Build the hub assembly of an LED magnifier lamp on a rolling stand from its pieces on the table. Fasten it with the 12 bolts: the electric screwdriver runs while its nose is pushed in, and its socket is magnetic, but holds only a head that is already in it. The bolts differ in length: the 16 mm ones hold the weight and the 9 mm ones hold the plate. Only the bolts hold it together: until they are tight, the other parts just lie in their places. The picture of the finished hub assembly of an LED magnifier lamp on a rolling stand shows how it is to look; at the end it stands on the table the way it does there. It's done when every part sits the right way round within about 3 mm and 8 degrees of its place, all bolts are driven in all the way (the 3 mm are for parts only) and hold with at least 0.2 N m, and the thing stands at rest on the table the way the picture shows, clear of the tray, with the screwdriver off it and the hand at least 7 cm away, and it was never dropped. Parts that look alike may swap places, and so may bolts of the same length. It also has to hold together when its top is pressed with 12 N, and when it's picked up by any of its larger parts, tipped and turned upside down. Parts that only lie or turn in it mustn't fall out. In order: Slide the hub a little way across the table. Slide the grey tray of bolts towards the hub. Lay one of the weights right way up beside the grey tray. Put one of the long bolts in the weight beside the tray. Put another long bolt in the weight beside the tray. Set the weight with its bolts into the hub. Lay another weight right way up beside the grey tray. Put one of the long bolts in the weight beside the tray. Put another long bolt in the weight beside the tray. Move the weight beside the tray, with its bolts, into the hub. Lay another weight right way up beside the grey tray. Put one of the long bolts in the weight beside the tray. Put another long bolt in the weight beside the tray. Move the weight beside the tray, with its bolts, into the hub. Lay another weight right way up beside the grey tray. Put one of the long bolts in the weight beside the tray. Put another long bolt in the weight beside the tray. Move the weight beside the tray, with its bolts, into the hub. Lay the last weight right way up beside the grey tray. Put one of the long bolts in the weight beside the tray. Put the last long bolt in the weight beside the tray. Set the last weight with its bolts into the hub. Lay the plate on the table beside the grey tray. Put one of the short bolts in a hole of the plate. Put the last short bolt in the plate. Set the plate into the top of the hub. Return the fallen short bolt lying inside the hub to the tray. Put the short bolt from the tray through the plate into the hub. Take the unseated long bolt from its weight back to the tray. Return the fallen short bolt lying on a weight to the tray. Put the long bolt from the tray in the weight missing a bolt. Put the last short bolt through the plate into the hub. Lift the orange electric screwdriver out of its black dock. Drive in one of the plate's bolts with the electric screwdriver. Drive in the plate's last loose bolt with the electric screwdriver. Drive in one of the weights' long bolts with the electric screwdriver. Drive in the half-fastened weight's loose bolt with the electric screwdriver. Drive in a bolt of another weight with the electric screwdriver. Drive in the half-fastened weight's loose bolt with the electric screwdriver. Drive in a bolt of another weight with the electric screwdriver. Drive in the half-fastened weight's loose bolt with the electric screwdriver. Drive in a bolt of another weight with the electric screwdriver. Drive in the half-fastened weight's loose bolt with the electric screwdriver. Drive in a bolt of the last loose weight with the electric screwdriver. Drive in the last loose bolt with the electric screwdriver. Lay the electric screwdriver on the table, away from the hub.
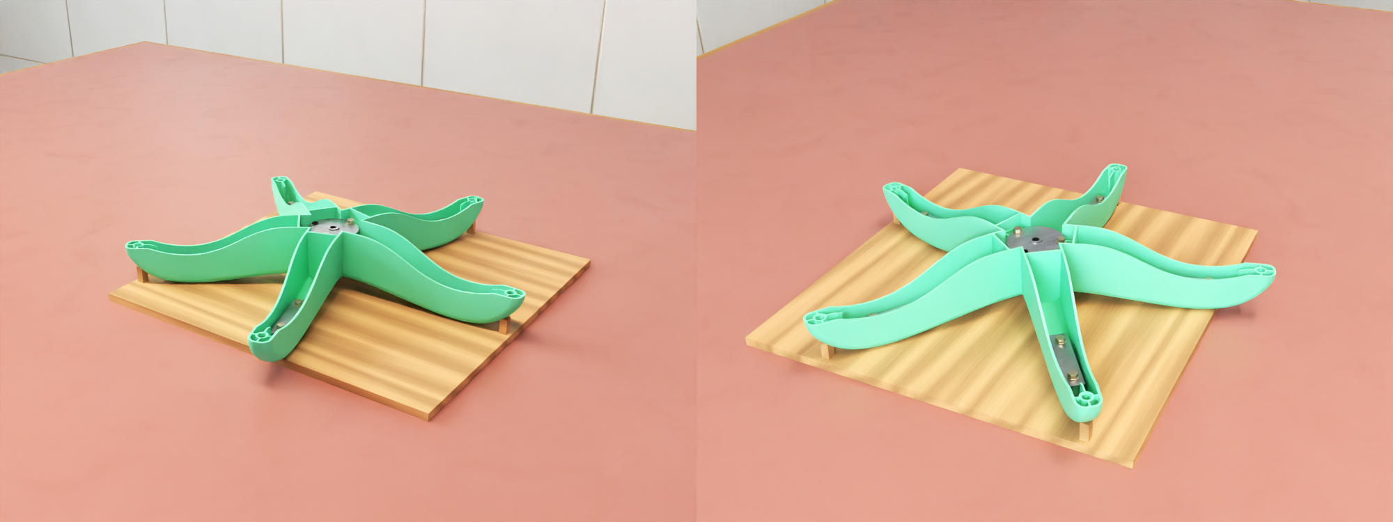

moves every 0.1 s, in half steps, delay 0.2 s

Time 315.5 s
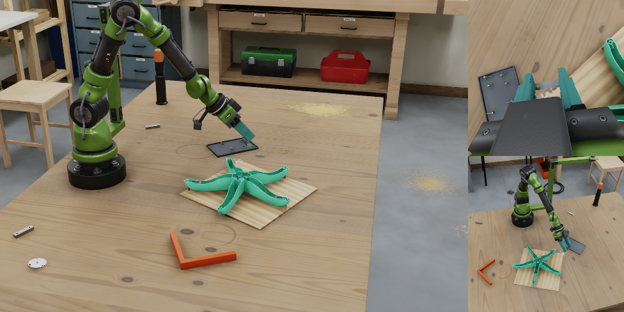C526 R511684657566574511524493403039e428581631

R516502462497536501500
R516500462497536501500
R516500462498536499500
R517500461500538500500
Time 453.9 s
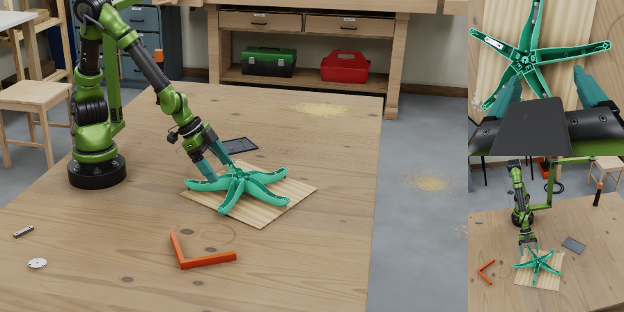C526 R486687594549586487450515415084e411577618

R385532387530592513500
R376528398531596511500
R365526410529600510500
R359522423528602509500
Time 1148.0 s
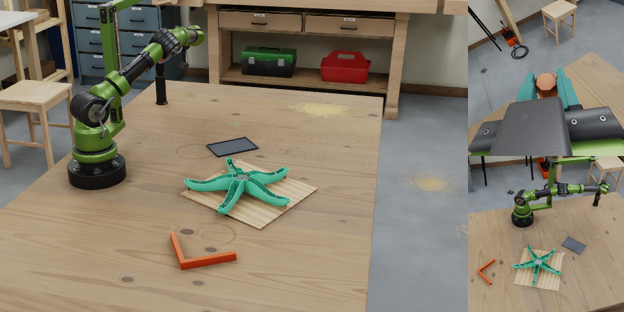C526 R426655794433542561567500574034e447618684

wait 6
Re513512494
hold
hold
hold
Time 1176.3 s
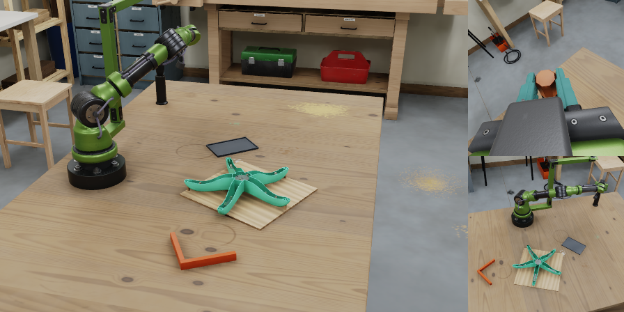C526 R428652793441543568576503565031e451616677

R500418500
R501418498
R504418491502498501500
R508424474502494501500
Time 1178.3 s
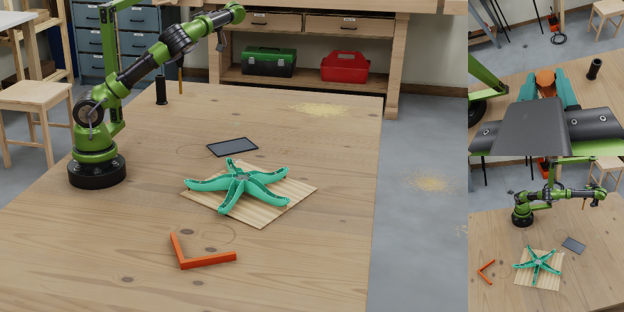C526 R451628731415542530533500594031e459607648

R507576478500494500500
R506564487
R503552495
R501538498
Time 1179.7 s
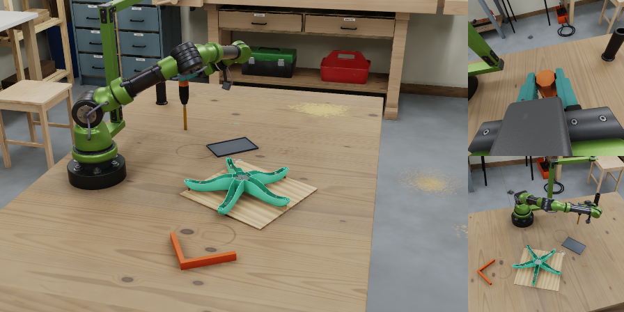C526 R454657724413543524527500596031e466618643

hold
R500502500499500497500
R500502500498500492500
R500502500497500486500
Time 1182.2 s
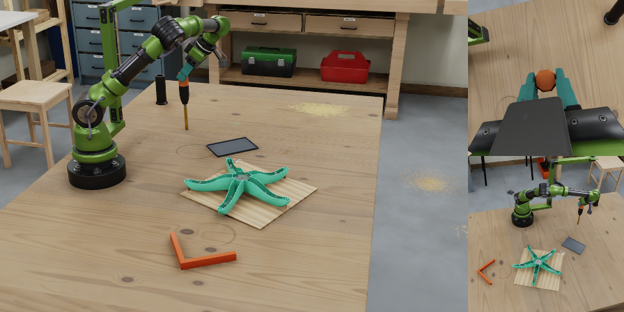C526 R455658724445582515526500597031e453600645

R500500500498500492500
R500498500
hold
hold
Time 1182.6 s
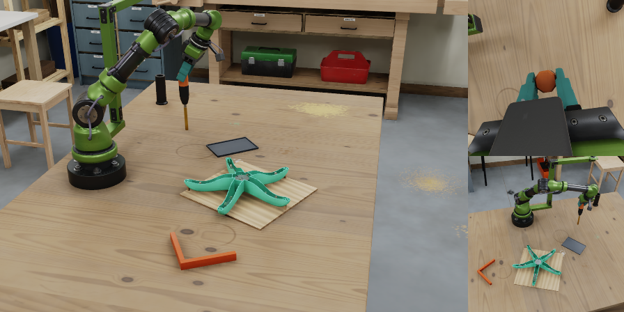C526 R455659723455589512526500597031e449596646

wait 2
R500500500499500494500
R500500500496500488500
R503500499493500478500
R503502499492500473500
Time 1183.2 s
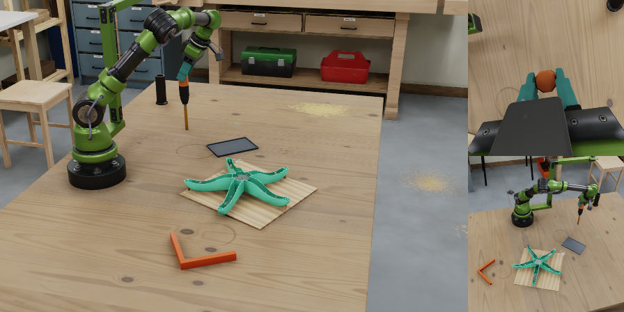C526 R455659723457589512526500597031e449595646

R503504499493500471500
R501502498493500474500
R501502498494500479500
R500500500501500503500
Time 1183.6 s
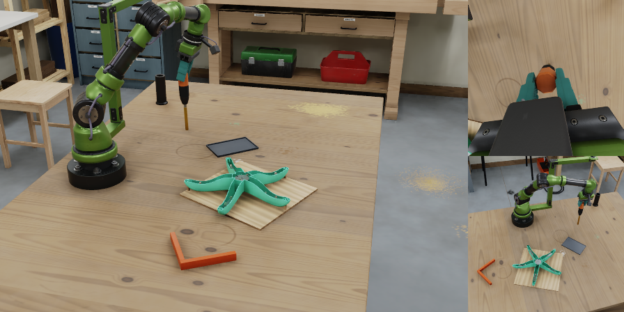C526 R455659723477597507526500597031e441589648

hold
hold
hold
hold
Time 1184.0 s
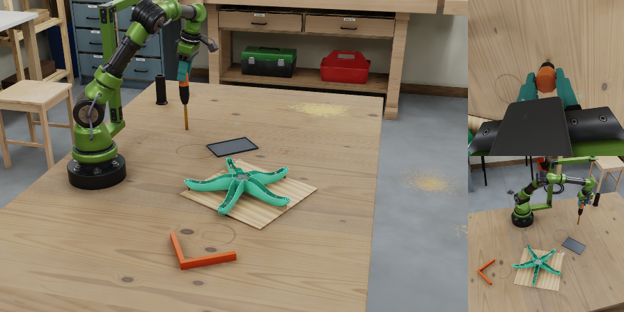C526 R456659723478597506526500597031e441590648

R500498500
hold
R500500500496500488500
R503500499493500474500
R503504499492500468500
R503504499491500470500
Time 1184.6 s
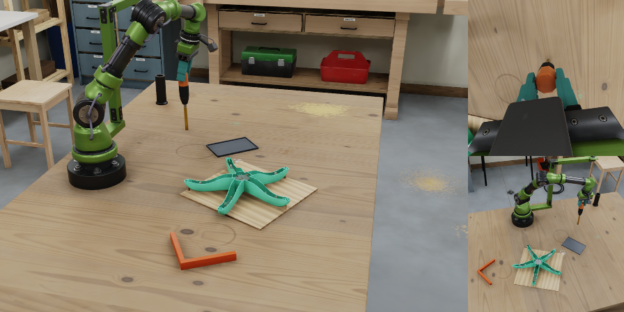C526 R455659723481598505526500597031e440589648

R500498500502500511500
hold
hold
hold
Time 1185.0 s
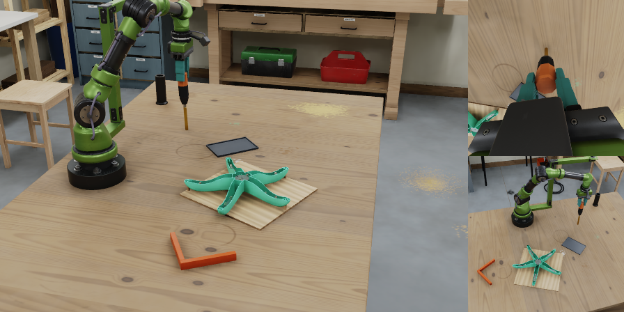C526 R456659723493600502526500597031e436586649

hold
R500498500500500500490
hold
hold
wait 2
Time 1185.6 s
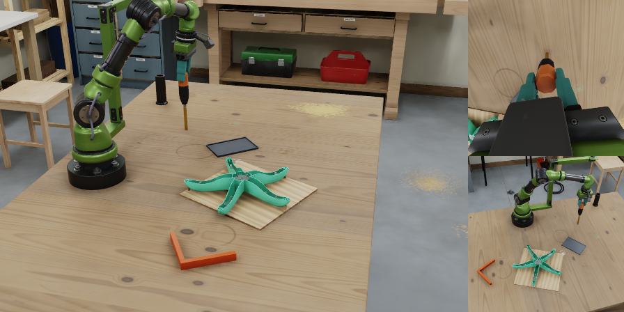C526 R456659723488599503526500597031e437587649

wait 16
R500494500502500501500
R501492498502500504500
R501496498
R500504500
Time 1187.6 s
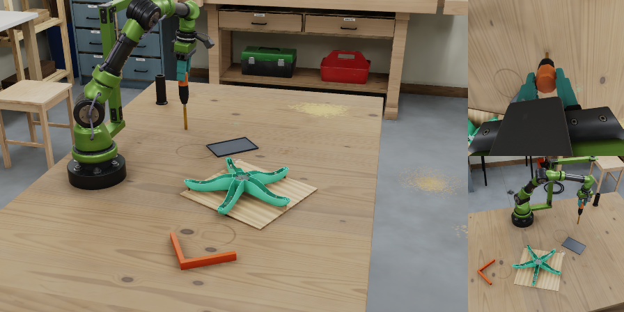C526 R456658723487599504526500597031e438587648

hold
R500502500
hold
hold
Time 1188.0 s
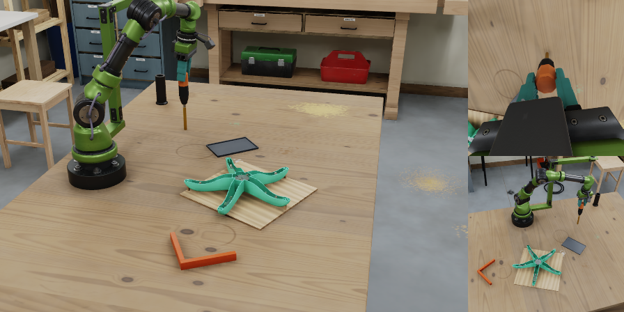C526 R456659723486599504526500597031e438587648

hold
R500500500500500500509
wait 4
R500500500499500494500
R500500500498500489500
R503502499494500479500
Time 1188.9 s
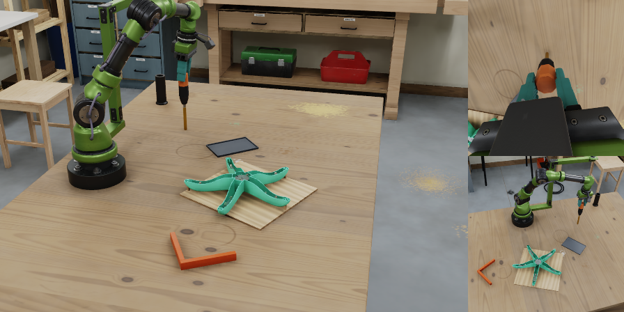C526 R456659723487599504526500597031e438587648

R503504499493500474500
R503504499492500473500
R500500500501500506500
hold
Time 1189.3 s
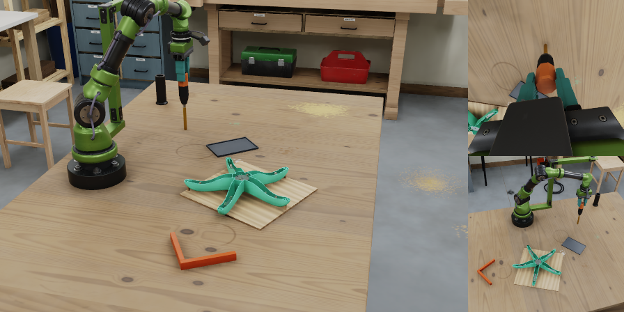C526 R456659723502600500526500597031e434585650

hold
hold
hold
R500496500
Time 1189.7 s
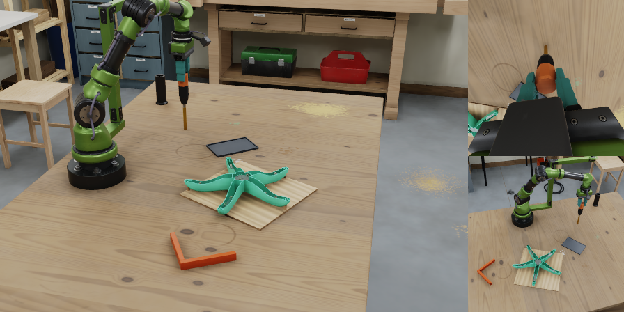C526 R456659723498600501526500597031e434585650

R500496500500500500490
hold
hold
hold
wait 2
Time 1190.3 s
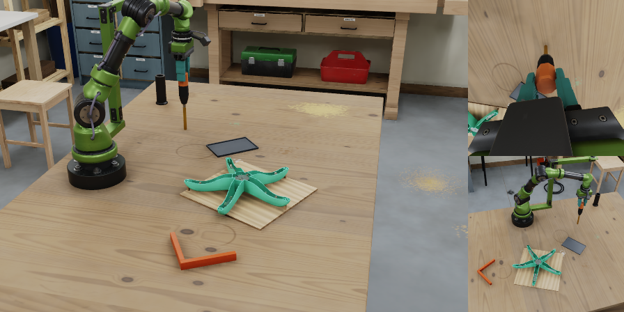C526 R456659723498600501526500597031e434585650

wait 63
R502494501502500501500
R503494499
R501500498
R500504500
hold
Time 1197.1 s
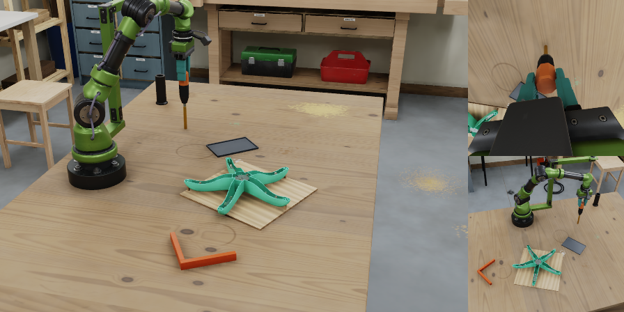C526 R457659723497600502526499597031e434585649

R500500500
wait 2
Re494498506
R500498500499500502509
hold
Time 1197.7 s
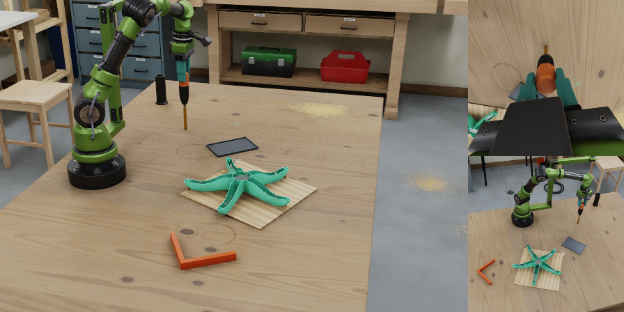C526 R457659723497600502526499597031e434585649

hold
hold
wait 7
Re491496503
hold
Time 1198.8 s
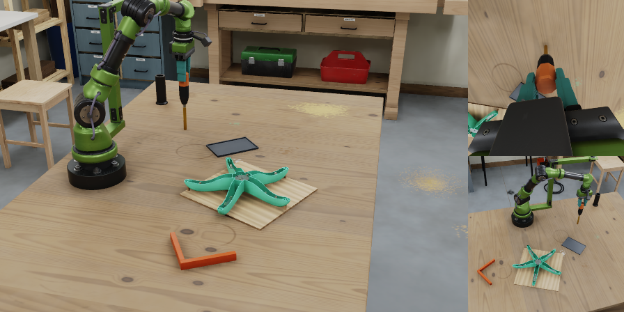C526 R457659723496600501526500597031e434585650

hold
hold
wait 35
R500500500499500497500
hold
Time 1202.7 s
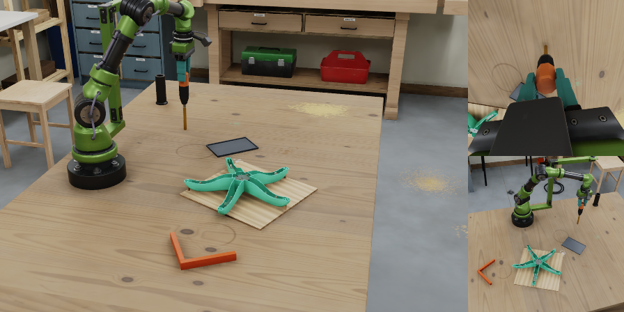C526 R457659723496600501526500597031e433585650

R500500500499500494500
R500500500498500492500
R500500500498500492500
R501500498497500491500
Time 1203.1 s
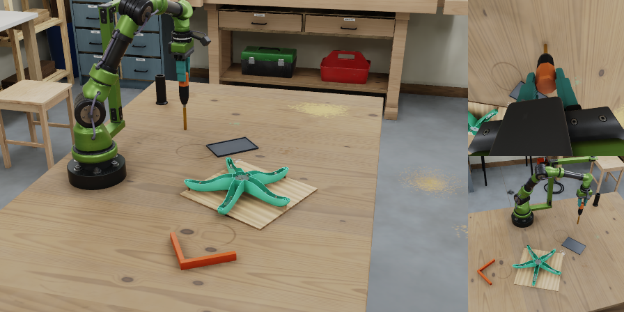C526 R456659723500600500526500597031e432584651

R503500499498500489500
R502500501498500489500
R500502500498500489500
R500502500498500489500
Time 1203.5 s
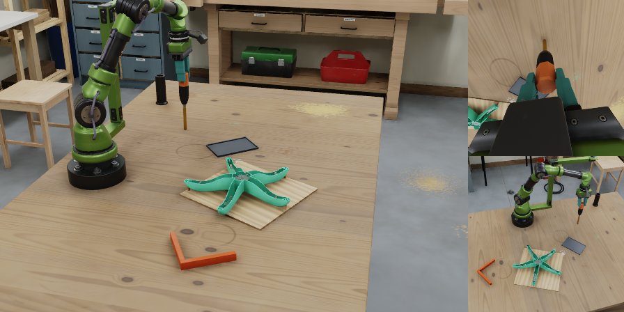C526 R457659723508600498526500597031e429583652

R501502498497500491500
R503502499497500491500
R500500500500500500500
hold
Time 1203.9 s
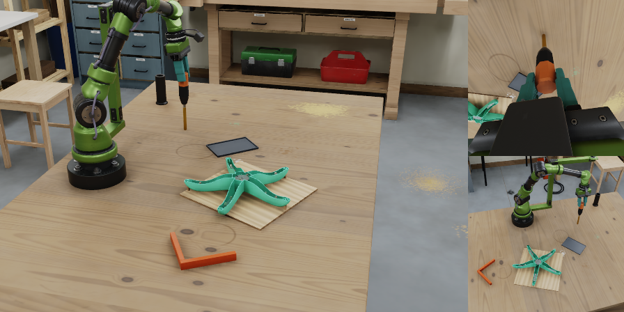C526 R457659723514599496526500597031e428583652

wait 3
R500498500
R500500500
R500498500
hold
hold
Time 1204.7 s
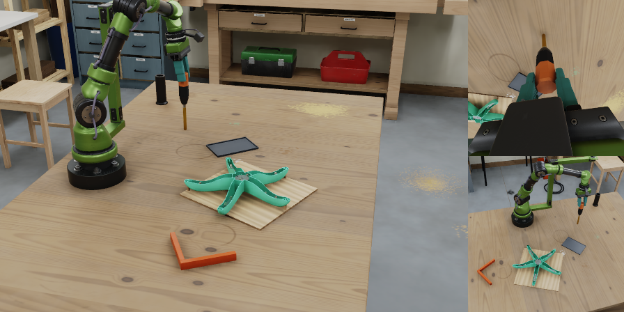C526 R457659723513599497526500597031e428583652

hold
hold
hold
hold
hold
hold
hold
hold
hold
hold
hold
hold
hold
hold
hold
hold
hold
hold
hold
hold
hold
hold
hold
hold
hold
hold
hold
hold
hold
hold
hold
hold
hold
hold
R500498500500500500490
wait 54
R500500500
hold
hold
hold
hold
hold
hold
hold
hold
hold
Re489496505
hold
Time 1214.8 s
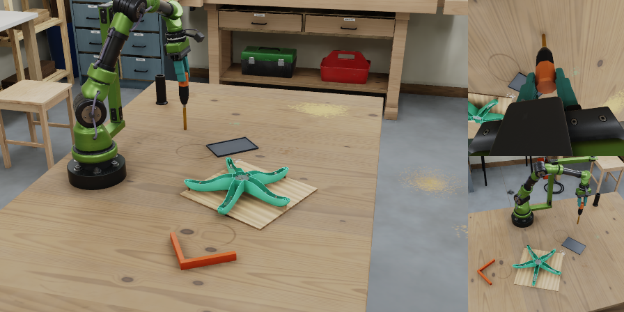C526 R457659723513599497526500597031e428583652

hold
R500502500
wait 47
R500500500
R501480498
R504458493500502500500
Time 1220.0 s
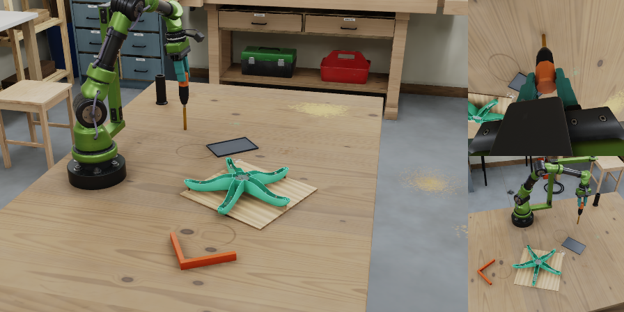C526 R457659723513599497526500597031e426582653

R518456469500514500500
R535470437500526500500
R544480416500532500500
R544486412500534500500
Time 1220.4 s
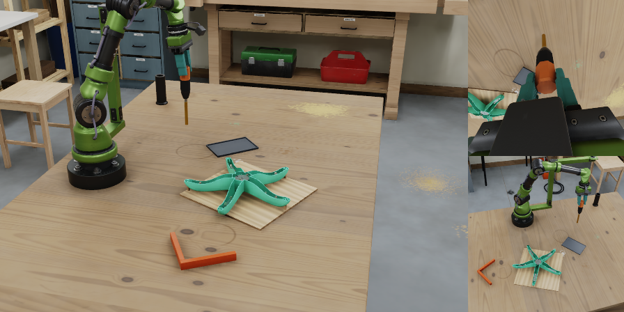C526 R461652715513599496536500593031e422580648

R543488411498536499500
R541488410498536499500
R541488410498536499500
R542488408500536500500
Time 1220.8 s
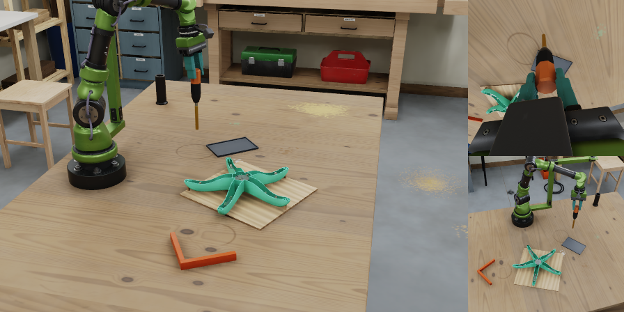C526 R471649696511599492559500581031e415577642

R538488407500536500500
R537488409498536499500
R537488409498536499500
R535488408500536500500
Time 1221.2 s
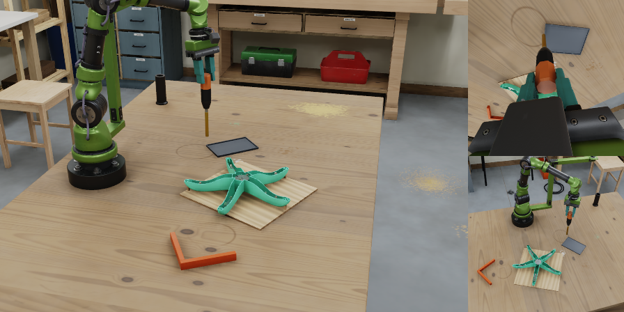C526 R479647678509599490577499564031e412576639

R532488409500536500500
R532488409500536500500
R531488407499536502500
R532488406497536501500
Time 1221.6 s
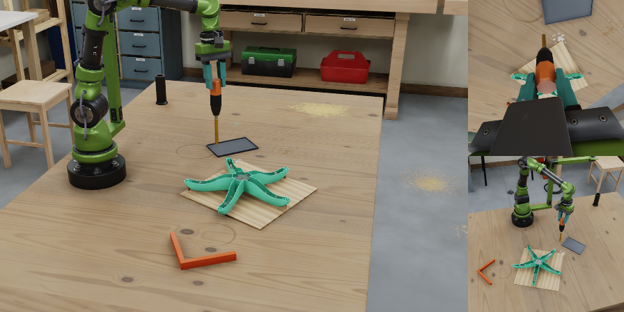C526 R487645655505599488593500537031e412576636

R530490405498536499500
R529490406500536500500
R529488406500534500500
R528488404498534499500
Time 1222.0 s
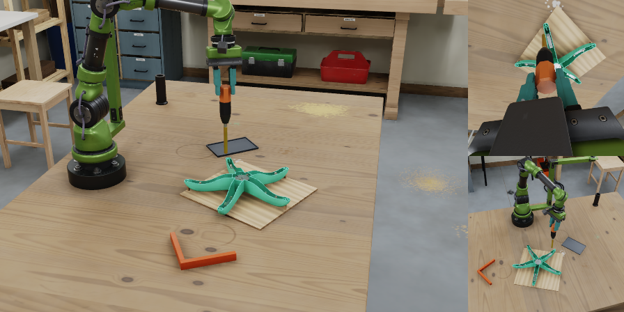C526 R493643636502599486599500513031e415576633

R527488405498534499500
R525490409500532500500
R520492424500526500500
R516492443498520499500
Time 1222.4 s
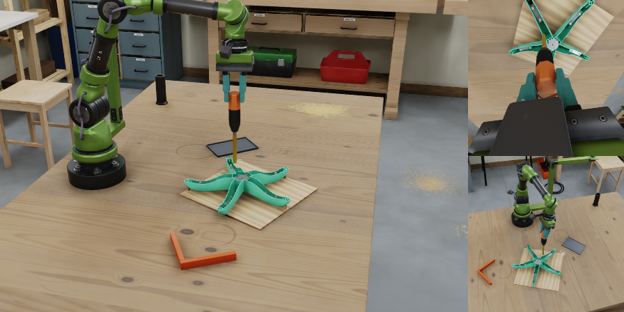C526 R500641616498599486599500487031e422579628

R509494468498512499500
hold
hold
hold
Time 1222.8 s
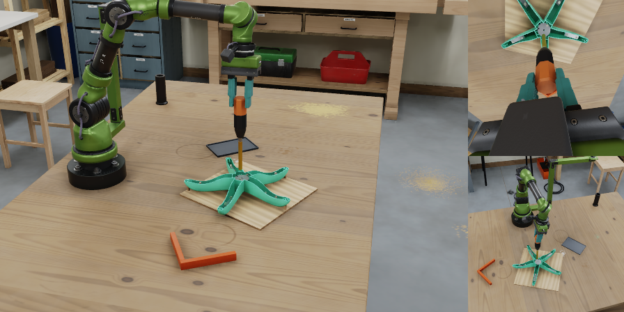C526 R502640605496599486597500475031e427581624

Re502500511
hold
hold
hold
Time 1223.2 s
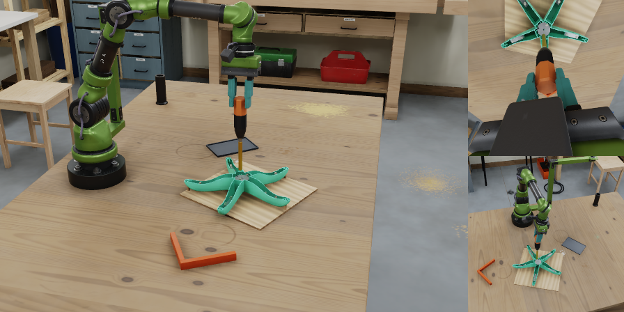C526 R502640605496599486597500475031e428581626

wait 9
R495500497499500497500
R484504492501500491500
R473508489503500485500
R467510488503498481500
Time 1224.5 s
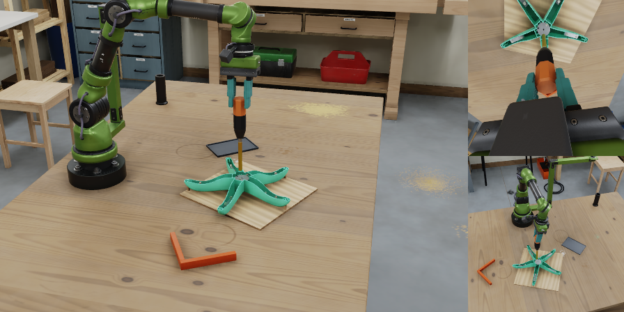C526 R501640604500599486597497475031e424580626

R466510487503498481500
R470508487504500483500
R475510491503500488500
R480516494502500489500
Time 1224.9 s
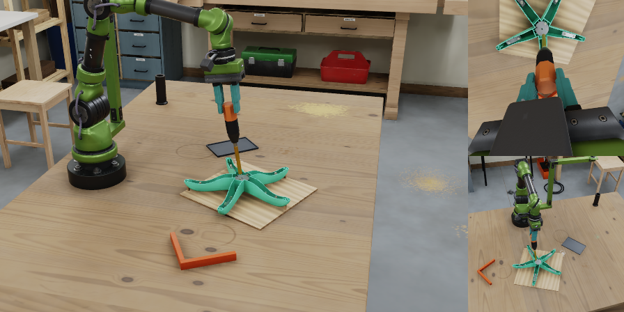C526 R494643601514598489596484475031e412576629

R485518497
R493514500499500497500
hold
R503502499
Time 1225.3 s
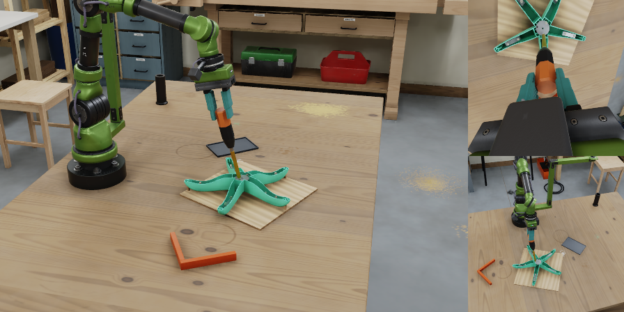C526 R491647601519598490595479475031e407575631

R504500501
R504500501
R511498502499500504500
R527494506499500516500
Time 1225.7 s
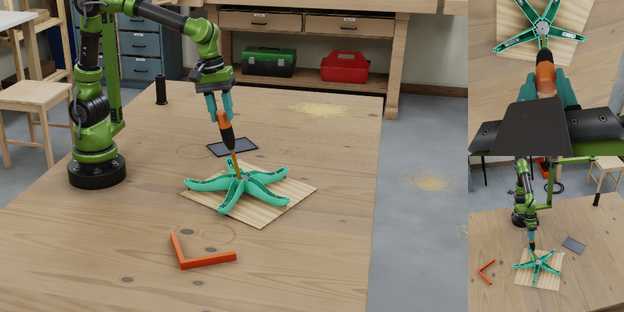C526 R491647601519598490595479475031e408575630

R539494509496500524500
R542496509495500526500
R540498508496500524500
R539500507496500524500
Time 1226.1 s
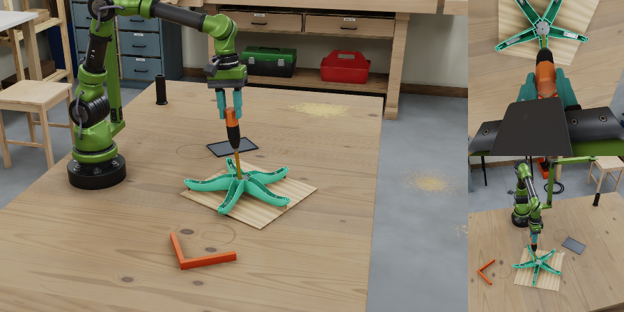C526 R498646602506599487597491475031e417577627

R536502507497500522500
R534504506496500521500
R527506506496500517500
R513506502499500509500
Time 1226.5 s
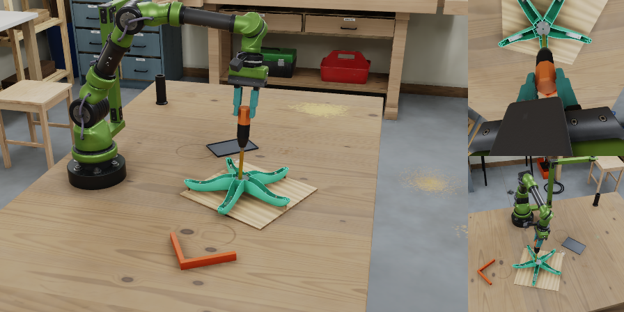C526 R506646604488598484597508475031e434585624

R500504500502500501500
R489502498502500494500
R485500497501500491500
R483500496503500492500
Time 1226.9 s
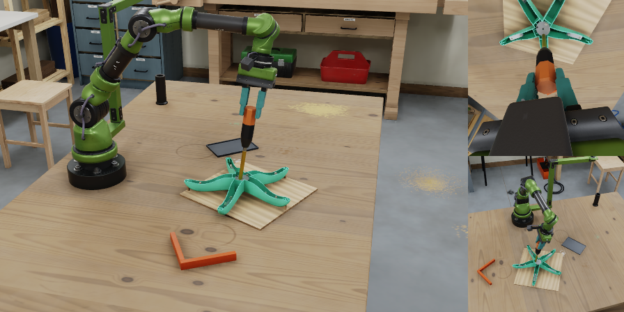C526 R508646604483597483596512475031e441590624

R483502496503500492500
R482502498501500491500
R482500498501500491500
R483502496503500492500
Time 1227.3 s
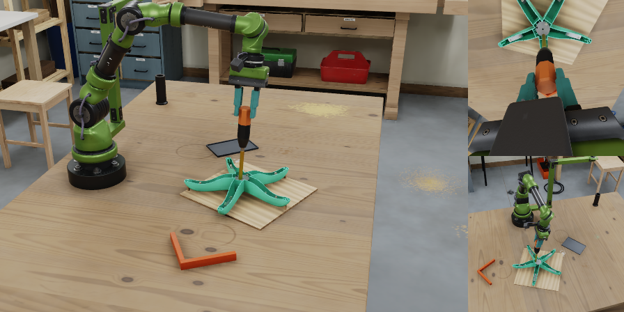C526 R504646603492598484597504475031e432584624

R487502498502500494500
R493502500
hold
hold
